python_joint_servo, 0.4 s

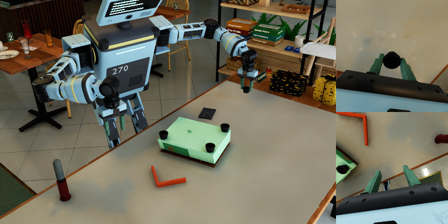R joints 107 51 -77 97 -93 98 45, 522 -297 231, 0 0 -100, 0 -100 0, 60. L joints 97 87 -95 81 -88 70 -77, 381 644 87, 0 0 -100, -94 -33 0, 45. Torso joints 439. Base. Camera 1729 -794 1060, -73 47 -51, 56 83 -4
right.servo_j([1.864, 0.885, -1.349, 1.685, -1.625, 1.719, 0.790])
right.gripper.move(0.060)
left.servo_j([1.699, 1.520, -1.653, 1.420, -1.532, 1.218, -1.341])
left.gripper.move(0.045)
torso.move(0.439)
base.move(0.000, 0.000, 0.000)

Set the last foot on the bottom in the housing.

left.servo_j([1.712, 1.523, -1.579, 1.727, -1.622, 1.309, -1.024])
left.gripper.move(0.035)
